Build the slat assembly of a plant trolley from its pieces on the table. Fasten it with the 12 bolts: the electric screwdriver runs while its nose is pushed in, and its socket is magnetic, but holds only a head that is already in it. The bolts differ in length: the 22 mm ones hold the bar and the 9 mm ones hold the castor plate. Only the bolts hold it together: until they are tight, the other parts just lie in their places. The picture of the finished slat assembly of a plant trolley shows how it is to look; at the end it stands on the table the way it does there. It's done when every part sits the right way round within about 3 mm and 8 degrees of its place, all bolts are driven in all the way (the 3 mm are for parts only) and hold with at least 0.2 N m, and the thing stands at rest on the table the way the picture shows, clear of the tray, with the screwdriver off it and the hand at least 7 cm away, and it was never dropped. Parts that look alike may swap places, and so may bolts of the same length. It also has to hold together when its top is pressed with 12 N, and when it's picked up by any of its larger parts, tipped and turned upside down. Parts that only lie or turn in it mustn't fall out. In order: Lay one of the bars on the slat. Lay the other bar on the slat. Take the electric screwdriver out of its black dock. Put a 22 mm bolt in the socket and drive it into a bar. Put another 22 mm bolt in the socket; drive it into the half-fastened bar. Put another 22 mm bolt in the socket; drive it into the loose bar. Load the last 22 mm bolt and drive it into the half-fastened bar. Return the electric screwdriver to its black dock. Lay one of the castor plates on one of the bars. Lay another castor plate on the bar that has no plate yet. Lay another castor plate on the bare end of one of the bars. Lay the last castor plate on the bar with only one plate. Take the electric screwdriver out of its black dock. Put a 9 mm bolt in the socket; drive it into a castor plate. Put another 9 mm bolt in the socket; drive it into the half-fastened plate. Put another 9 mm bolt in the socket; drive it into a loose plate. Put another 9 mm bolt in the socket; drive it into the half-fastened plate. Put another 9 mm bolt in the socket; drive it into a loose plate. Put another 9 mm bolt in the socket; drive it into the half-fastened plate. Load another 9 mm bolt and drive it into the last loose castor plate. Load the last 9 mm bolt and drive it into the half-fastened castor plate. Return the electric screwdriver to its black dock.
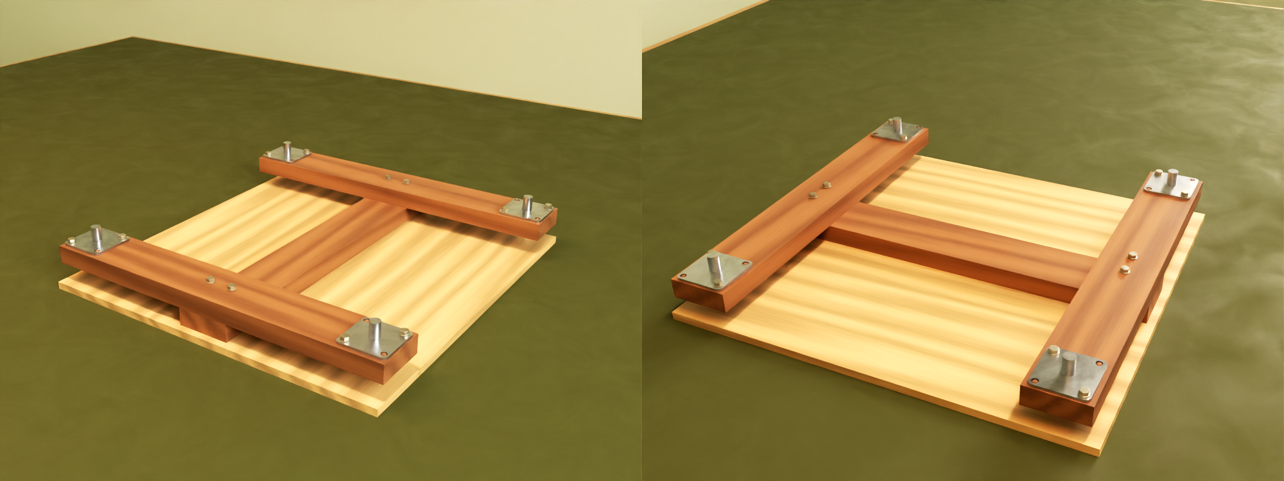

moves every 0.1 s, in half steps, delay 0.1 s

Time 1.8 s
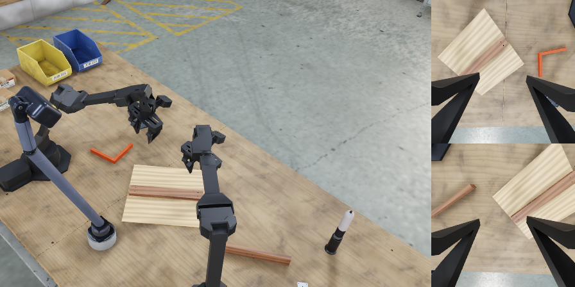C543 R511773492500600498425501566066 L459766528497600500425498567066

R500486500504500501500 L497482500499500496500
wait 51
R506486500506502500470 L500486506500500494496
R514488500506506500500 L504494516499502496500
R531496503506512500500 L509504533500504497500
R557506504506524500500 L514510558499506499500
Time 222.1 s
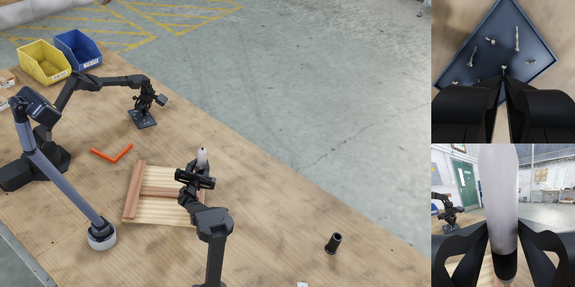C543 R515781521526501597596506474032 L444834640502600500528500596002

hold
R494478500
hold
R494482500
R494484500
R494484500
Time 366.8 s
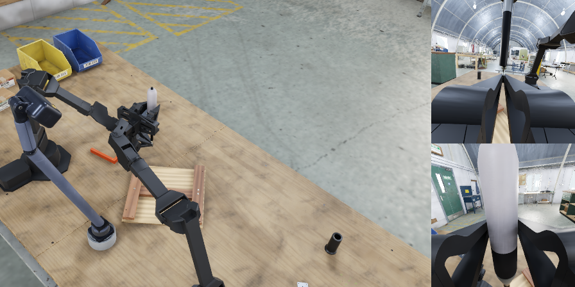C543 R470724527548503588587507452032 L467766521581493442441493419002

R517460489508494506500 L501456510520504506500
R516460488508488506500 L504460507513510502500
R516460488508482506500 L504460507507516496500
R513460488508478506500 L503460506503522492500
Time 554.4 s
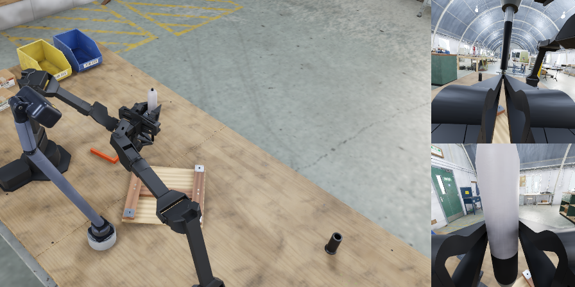C543 R471724528548501588587507452032 L468765522581485443442492419002

R510458485 L497452506497500489500
L499456504
L501464499496500490500
L503468494497500491500
R510460485507500504500 L506470494
L506470494
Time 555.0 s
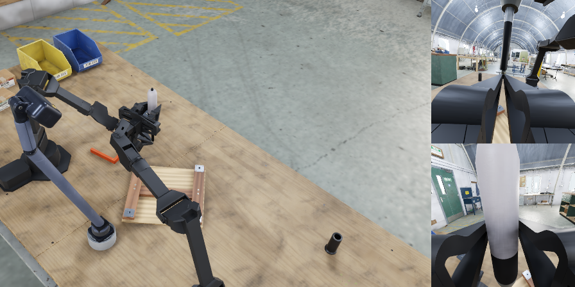C543 R471724528548501588587507452032 L468765522581485443442492419002

L506468494
L506468494
L506468494
L507470493
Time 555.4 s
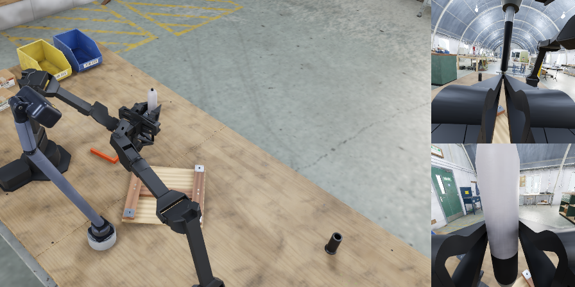C543 R471724528548501588587507452032 L468765522581485443442492419002

hold
L506470494
hold
hold
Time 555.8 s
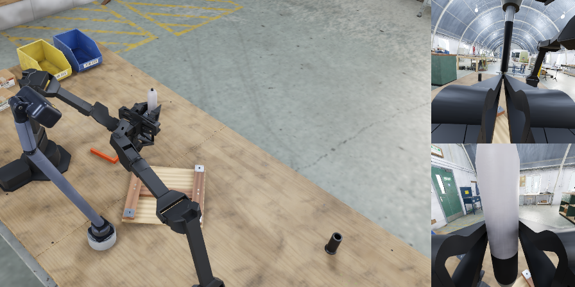C543 R471724528548501588587507452032 L469765522581485443442492419002

L504470496
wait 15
L501464499502500493500
R510460485 L499456501504500496500
R510460485507500504500 L497452503508500503500
R507460485 L494450503514502509500
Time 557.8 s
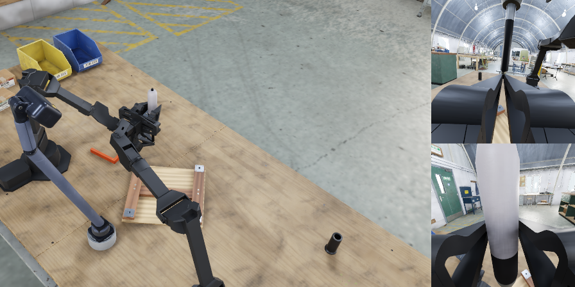C543 R471724528548502588587506452032 L469765522581489443442492419002

R507462485 L493450504520500512500
L494450506524500513500
R510460485 L493448504527500513500
R516458485508498506500 L494448503525502512500
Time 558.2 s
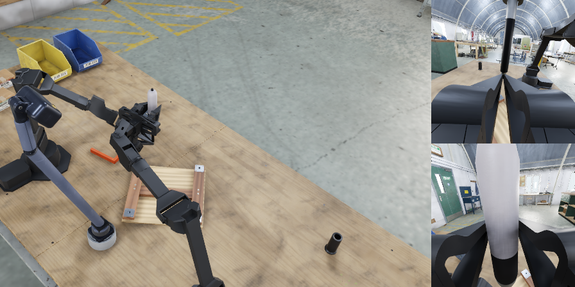C543 R471724527548502587587506452032 L468765521581505442442491419002

R514456486508494506500 L499452504522504509500
R514458486508488506500 L504460507517510503500
R514458489510484507500 L505462509511514497500
R513460488510480507500 L504464507507520493500
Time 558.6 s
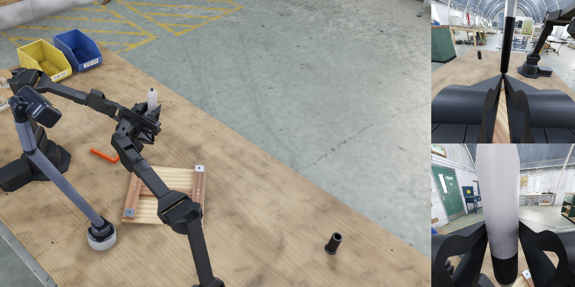C543 R471724527545501589589507455032 L468765522578520440440494420002

R512464489508478506500 L506466506502522493500
R510462487507476504500 L506466503500522492500
R510462487507476504500 L506466503497522491500
R509462486507476504500 L504466504497524491500
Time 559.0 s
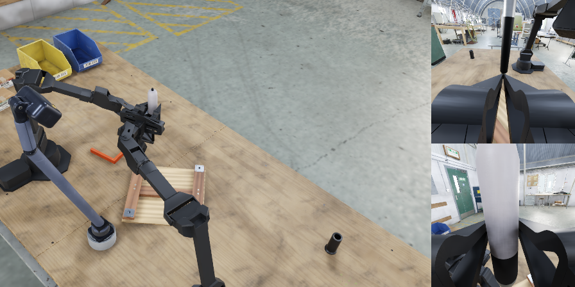C543 R470724528532501595594507468032 L468765522569522431430496429001

R507462487508476506500 L504468504499524493500
R507462487508474506500 L504466504500524492500
R507462487508474506500 L504468504500524492500
R509462486507474504500 L504468504499524493500
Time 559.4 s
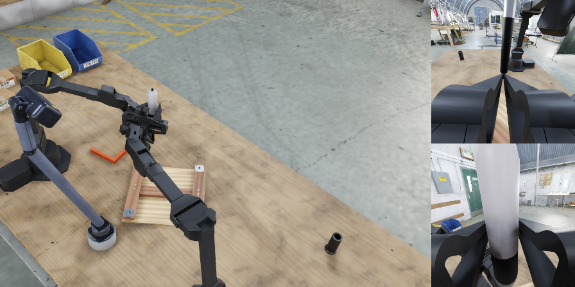C543 R469724528519501598598507481032 L468765522558522422420497440002

R506464486507476504500 L503468503499524493500
R506464486507476504500 L503470503497522491500
R506462486507476504500 L503470503497522491500
R506462486507476504500 L501472504499522493500
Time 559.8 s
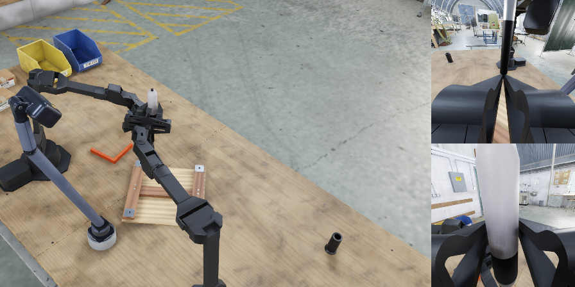C543 R468724528505501600600507494032 L468764522547522415413496451001

R507460485507480504500 L501470504500520492500
R509460483508484503500 L501470504500516492500
R510460482507490502500
hold
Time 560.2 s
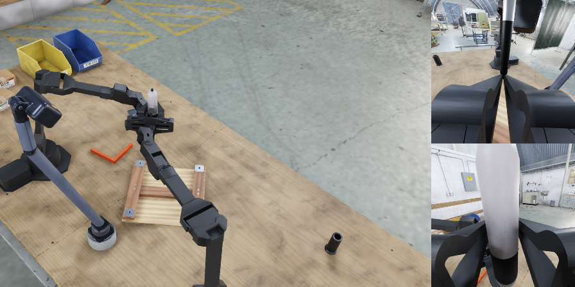C543 R467724528496501600600507504032 L468764522539522411409497460002

hold
hold
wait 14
L504472507497498494514
L504472507497498494506
